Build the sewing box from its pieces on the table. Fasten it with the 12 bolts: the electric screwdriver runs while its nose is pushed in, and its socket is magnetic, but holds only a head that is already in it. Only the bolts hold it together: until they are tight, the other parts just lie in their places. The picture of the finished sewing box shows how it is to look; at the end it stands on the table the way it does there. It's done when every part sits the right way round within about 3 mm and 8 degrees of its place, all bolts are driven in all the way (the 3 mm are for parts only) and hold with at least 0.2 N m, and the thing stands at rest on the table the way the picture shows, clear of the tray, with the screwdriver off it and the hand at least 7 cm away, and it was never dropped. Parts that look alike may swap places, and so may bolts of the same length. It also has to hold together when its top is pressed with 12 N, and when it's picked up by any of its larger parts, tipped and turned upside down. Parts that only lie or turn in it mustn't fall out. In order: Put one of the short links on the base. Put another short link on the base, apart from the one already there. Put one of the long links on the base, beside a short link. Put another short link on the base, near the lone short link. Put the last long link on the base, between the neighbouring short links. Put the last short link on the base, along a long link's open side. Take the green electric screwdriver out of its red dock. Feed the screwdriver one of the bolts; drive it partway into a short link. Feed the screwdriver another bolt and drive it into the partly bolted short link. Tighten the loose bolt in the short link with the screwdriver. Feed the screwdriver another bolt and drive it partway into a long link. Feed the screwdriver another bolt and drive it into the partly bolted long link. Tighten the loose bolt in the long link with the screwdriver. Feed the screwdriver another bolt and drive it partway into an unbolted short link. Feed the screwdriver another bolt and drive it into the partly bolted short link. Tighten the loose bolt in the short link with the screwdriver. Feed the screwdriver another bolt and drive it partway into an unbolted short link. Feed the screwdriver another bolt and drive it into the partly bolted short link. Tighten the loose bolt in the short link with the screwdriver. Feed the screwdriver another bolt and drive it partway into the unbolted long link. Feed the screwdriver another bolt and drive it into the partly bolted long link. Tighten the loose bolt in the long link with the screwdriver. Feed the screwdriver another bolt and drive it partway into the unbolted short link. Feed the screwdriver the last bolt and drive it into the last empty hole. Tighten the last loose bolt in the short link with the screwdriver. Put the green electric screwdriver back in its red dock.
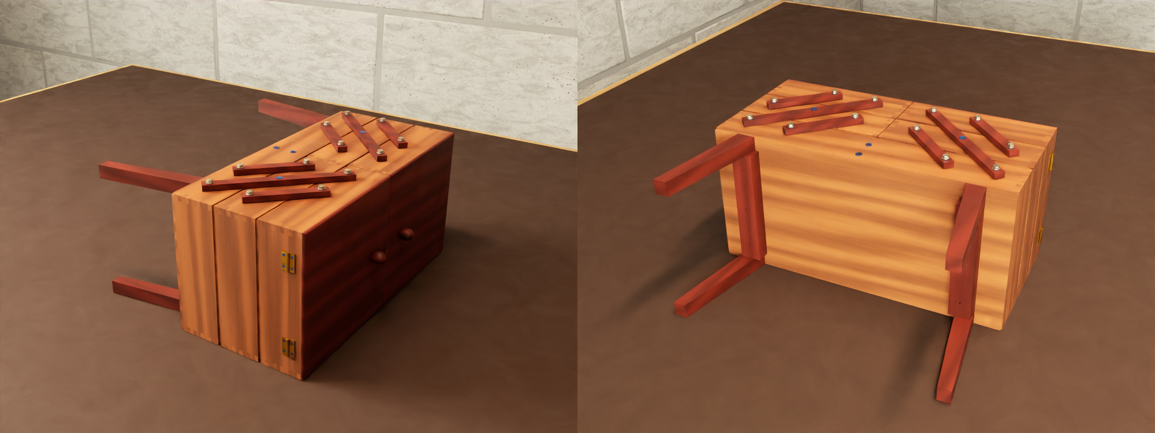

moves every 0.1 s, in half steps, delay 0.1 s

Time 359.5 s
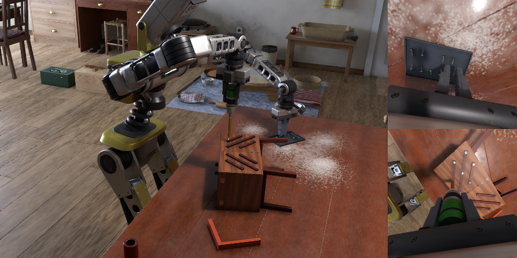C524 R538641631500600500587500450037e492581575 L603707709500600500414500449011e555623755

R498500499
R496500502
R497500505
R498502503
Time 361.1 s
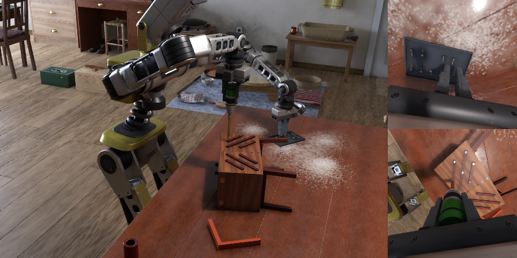C524 R537638631500600500587500450037e491580575 L603707709500600500414500449011e555623755

R496476495
R498484496
hold
hold
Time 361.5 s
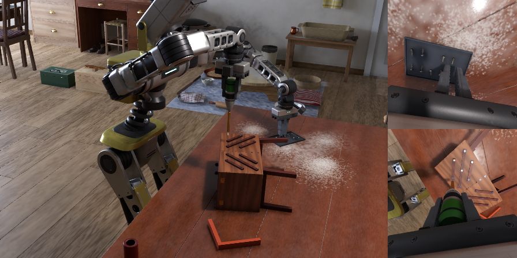C524 R536635630500600500586500450037e490579575 L603707709500600500414500449011e555623755

hold
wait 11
R500500500
R502506501
R502514504
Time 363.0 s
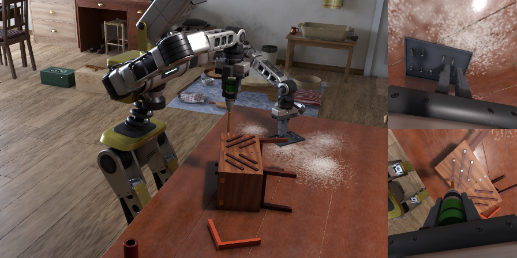C524 R537636630500600500586500450037e490579575 L603707709500600500414500449011e555623755

R504520505
R502518504
R502512501
R502506501
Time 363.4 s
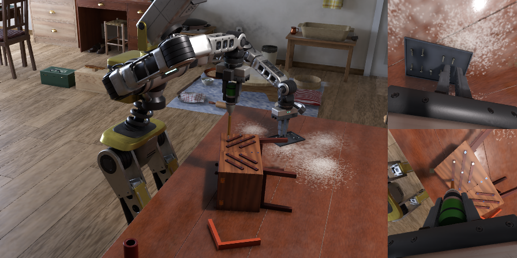C524 R537639631500600500586500450037e492581575 L603707709500600500414500449011e555623755

R500504500
hold
hold
R500500500
R500502500
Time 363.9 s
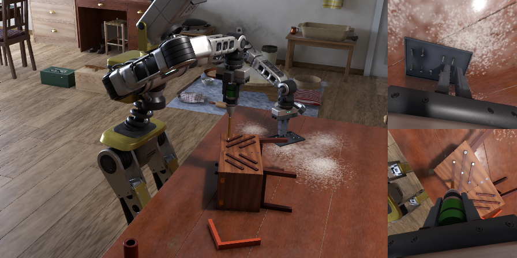C524 R537640631500600500586500450037e492581575 L603707709500600500414500449011e555623755

R500504500
hold
hold
hold
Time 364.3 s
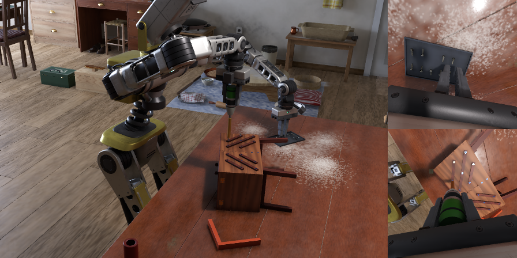C524 R537641631500600500586500450037e492581575 L603707709500600500414500449011e555623755

hold
hold
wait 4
R497500501
hold
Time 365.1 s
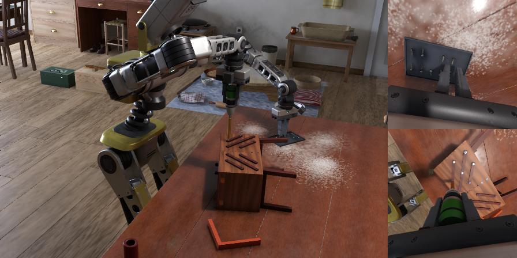C524 R537641631500600500587500450037e492581575 L603707709500600500414500449011e555623755

R499500502
R499502502
R501502503
R502502501
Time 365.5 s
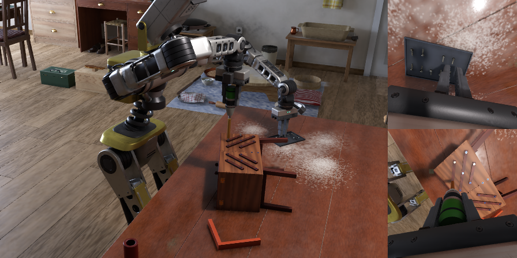C524 R537642631500600500587500450037e492581575 L603707709500600500414500449011e555623755

R500502500
hold
R500500500
hold
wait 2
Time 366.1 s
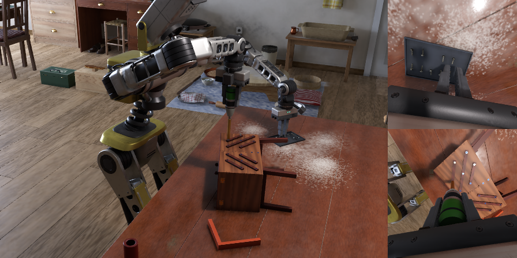C524 R537643631500600500586500450037e493582575 L603707709500600500414500449011e555623755

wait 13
R500500500
R500504500 L500506500
R500508500 L500516500
R500512500 L500524500
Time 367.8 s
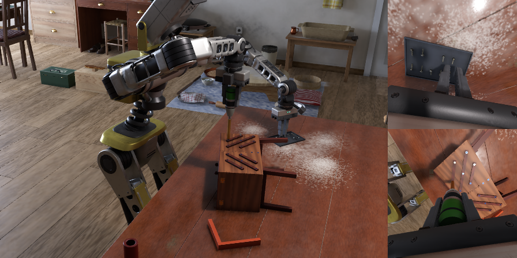C524 R537643631500600500586500450037e493582575 L603708709500600500414500449011e556624754

R500512500 L500528500
L500524500
L500520500
L500514500
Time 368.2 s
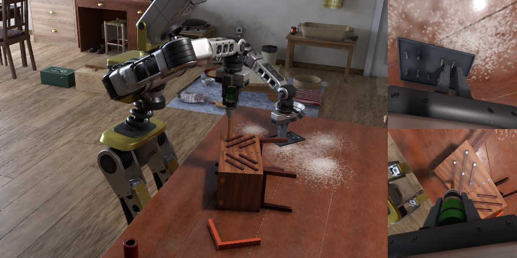C524 R537643631500600500586500450037e493582575 L603713709500600500414500449011e557625753

L500510500
L502504501
L502502501
hold
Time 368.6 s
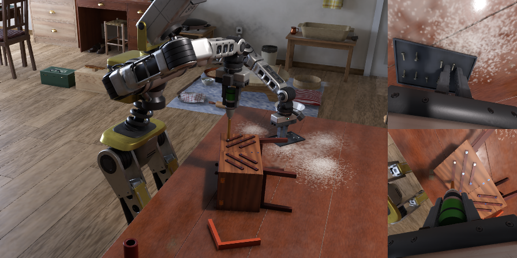C524 R537643631500600500586500450037e493582575 L603715709500600500414500449011e557626752

L500500500500500500488
hold
hold
hold
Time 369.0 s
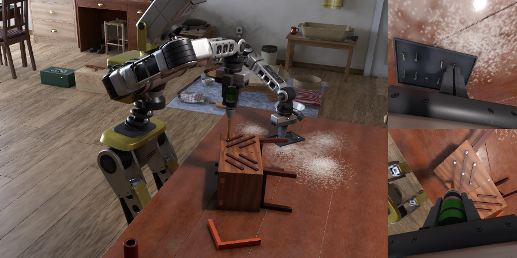C524 R537643631500600500586500450037e493582575 L603715709500600500414500449002e557626752

hold
hold
hold
hold
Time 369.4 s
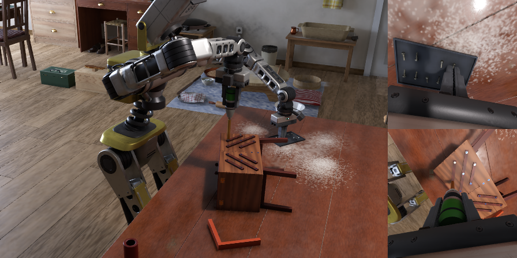C524 R537644631500600500586500450037e493582575 L603715709500600500414500449002e557626752

hold
hold
hold
hold
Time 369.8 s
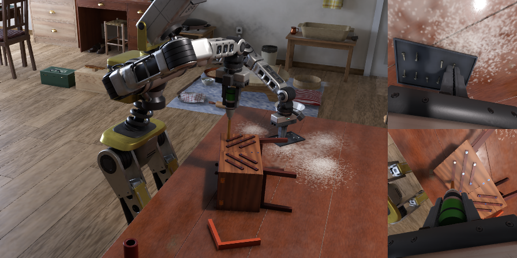C524 R537644631500600500586500450037e493582575 L603715709500600500414500449002e557626752

hold
hold
hold
hold
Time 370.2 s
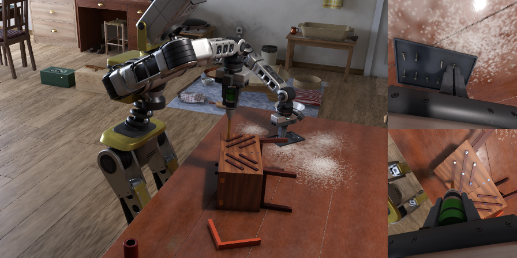C524 R537644631500600500586500450037e493582575 L603715709500600500414500449002e557626752

hold
hold
hold
hold
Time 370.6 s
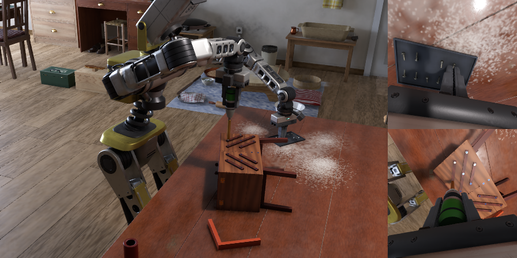C524 R537644631500600500586500450037e493582575 L603715709500600500414500449002e557626752

hold
hold
R500506500
R500510500 L500494500
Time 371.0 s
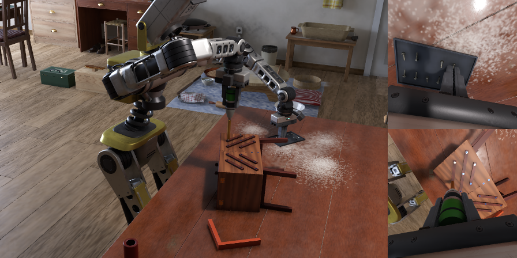C524 R537644631500600500586500450037e493582575 L603715709500600500414500449002e557626752

R500514500 L500486500
R500514500 L494468494500504500500
L487452487499510502500
R501510498 L475436476499520502500
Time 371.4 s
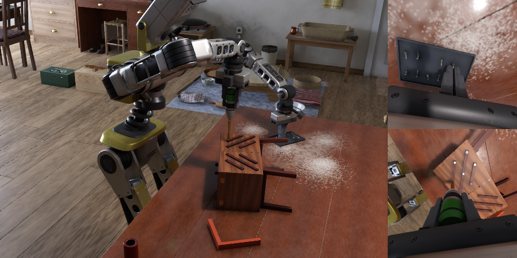C524 R537644631500600500586500450037e493583575 L602710708500600500413500451002e555624755

L462428466500528500500
L457422463500534500500
L457422463502536501500
L459422459501536503500
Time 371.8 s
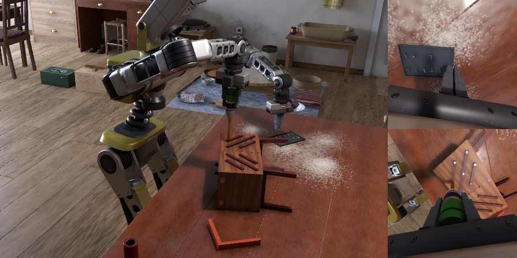C524 R537644631500600500586500450037e493583574 L594694701500600500404500471002e553620758

L458422457499536502500
R500510500 L462432454493536500500
L467446454483534501500
R502510501 L473464456470534503500
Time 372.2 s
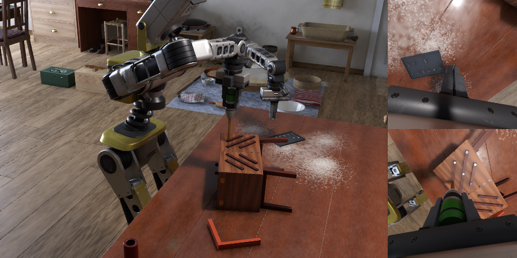C524 R537645631500600500586500450037e493583575 L586678692500600496400500497002e553618758

L475480455457532505500
L478488452450532510500
Re499498502 L480488451448532513500
R500510500 L480490451449532516500
